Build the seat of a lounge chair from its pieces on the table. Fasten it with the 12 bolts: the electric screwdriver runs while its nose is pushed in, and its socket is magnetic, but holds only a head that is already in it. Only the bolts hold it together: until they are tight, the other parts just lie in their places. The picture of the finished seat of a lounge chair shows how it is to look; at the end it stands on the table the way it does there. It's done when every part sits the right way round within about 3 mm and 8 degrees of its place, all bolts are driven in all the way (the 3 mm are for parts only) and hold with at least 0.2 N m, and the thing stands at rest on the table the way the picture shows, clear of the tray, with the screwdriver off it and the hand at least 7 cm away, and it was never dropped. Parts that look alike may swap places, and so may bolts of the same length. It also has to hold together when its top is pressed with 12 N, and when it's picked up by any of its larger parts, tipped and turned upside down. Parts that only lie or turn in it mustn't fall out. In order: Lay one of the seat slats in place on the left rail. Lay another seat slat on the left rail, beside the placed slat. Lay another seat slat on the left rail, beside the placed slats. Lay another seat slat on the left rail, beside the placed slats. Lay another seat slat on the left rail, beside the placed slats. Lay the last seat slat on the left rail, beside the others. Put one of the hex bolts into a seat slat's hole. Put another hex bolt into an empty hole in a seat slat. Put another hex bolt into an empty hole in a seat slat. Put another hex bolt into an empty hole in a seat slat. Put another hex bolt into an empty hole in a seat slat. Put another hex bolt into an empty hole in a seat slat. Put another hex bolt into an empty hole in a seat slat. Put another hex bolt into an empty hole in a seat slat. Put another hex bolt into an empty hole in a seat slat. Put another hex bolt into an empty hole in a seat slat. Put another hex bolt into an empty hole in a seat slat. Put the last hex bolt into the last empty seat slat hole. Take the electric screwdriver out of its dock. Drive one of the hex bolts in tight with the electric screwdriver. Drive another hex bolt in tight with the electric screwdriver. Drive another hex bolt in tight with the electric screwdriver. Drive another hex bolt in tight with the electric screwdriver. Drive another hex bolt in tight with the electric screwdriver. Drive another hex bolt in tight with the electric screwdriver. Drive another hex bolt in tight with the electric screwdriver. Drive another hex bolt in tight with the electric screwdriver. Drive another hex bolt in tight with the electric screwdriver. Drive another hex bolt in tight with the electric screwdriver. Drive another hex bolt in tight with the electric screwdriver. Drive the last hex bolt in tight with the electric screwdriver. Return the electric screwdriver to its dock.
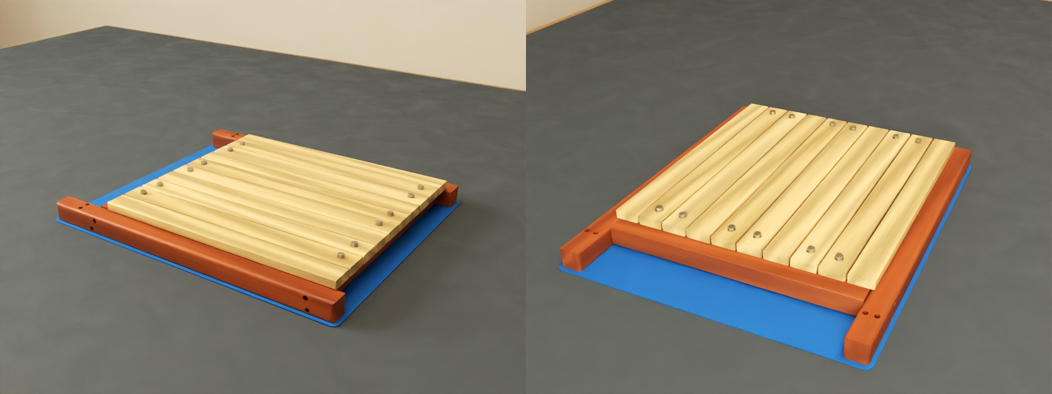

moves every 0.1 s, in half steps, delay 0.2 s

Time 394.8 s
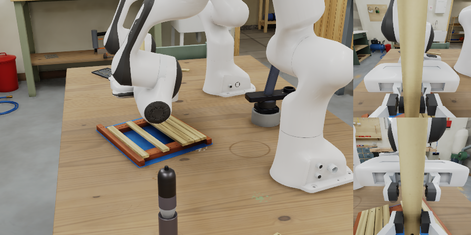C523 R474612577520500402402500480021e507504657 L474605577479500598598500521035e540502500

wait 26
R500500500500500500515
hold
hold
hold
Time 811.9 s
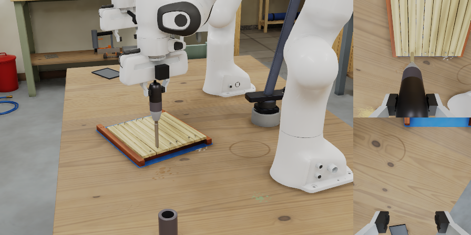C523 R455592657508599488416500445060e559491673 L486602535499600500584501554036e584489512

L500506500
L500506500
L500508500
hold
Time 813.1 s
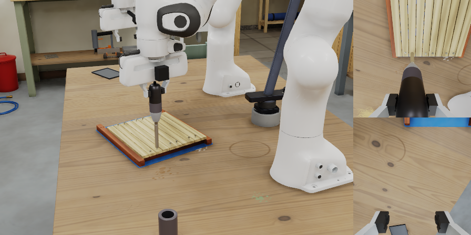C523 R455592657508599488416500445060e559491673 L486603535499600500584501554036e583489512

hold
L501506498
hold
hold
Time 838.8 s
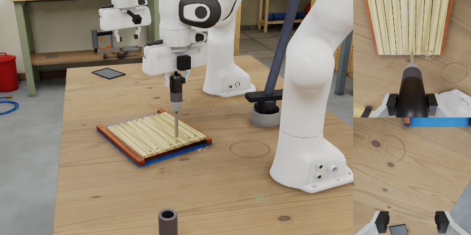C523 R455592657508599488416500445060e559491673 L501599545499600500584501554036e599490509

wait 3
L499502502
L499506502
L500506500
L500504500
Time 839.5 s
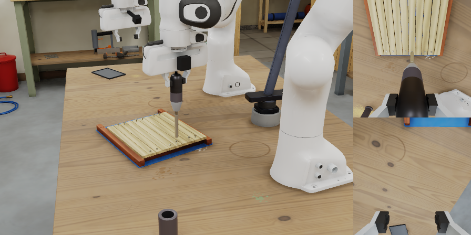C523 R455592657508599488416500445060e559491673 L501599545499600500584501554036e599490509

L500504500
L500506500
L500502500
L500498500
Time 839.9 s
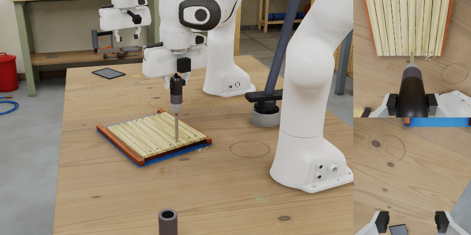C523 R455592657508599488416500445060e559491673 L501601545499600500584501554036e597490509

hold
L500500500
hold
hold
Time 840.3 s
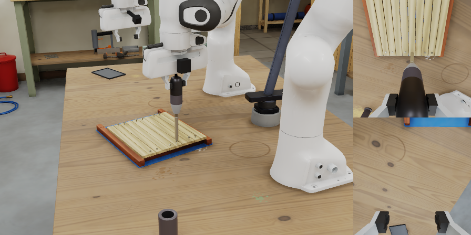C523 R455592657508599488416500445060e559491673 L501601545499600500584501554036e597490509

L500500500
hold
L500502500
hold
hold
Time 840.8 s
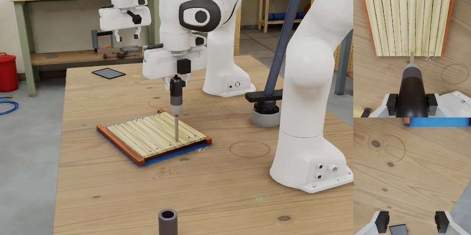C523 R455592657508599488416500445060e559491673 L501602545499600500584501554036e597490509

hold
hold
hold
hold
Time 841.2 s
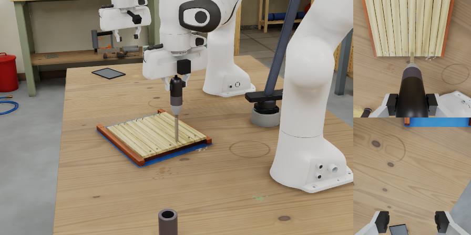C523 R455592657508599488416500445060e559491673 L501602545499600500584501554036e596490509

L500500500
L501504498
L501506498
hold
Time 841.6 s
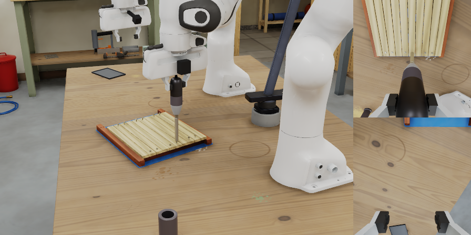C523 R455592657508599488416500445060e559491673 L501602545499600500584501554036e596490509

hold
hold
hold
hold
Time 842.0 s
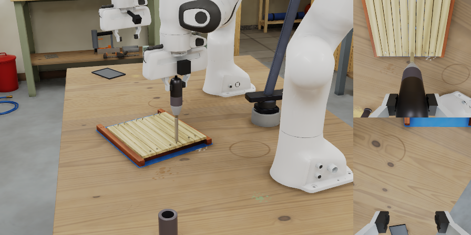C523 R455592657508599488416500445060e559491673 L501602545499600500584501554036e596490510

L500506500
L500508500
hold
L503506499
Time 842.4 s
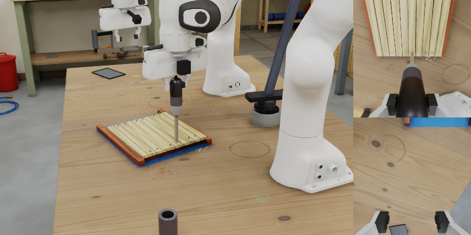C523 R455592657508599488416500445060e559491673 L501602545499600500584501554036e596490510

hold
L503508499
hold
hold
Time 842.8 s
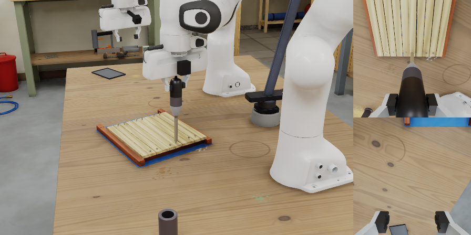C523 R455592657508599488416500445060e559491673 L501603545498600499584502554036e596490510

hold
hold
L503508499
hold
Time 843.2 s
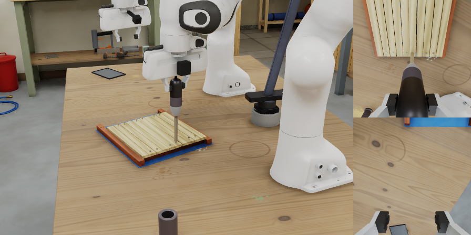C523 R455592657508599488416500445060e559491673 L501603545498600499584502554036e596490510

hold
hold
hold
hold
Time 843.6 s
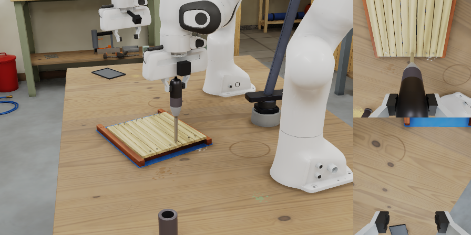C523 R455592657508599488416500445060e559491673 L501603545498600499584502554036e596490510

hold
L502508501
hold
hold
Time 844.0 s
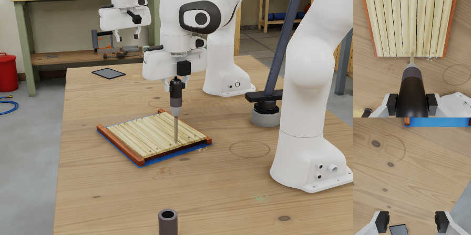C523 R455592657508599488416500445060e559491673 L501603545498600499584502554036e596490510

hold
hold
hold
hold
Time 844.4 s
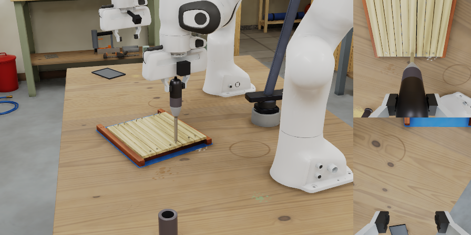C523 R455592657508599488416500445060e559491673 L501603545498600499584502554036e595490510

hold
hold
hold
hold
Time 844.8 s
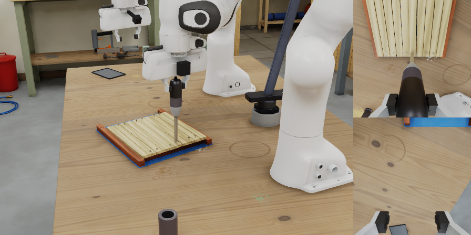C523 R455592657508599488416500445060e559491673 L501603545498600499584502554036e595490510

hold
hold
L504504501
L504502501
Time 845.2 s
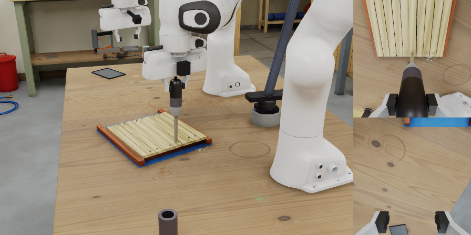C523 R455592657508599488416500445060e559491673 L501603545498600499584502554036e595490510

hold
L503504499
L503502499
hold
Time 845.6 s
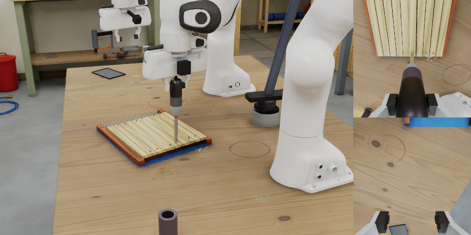C523 R455592657508599488416500445060e559491673 L501603545498600499584502554036e596490510

L502502501
hold
hold
hold
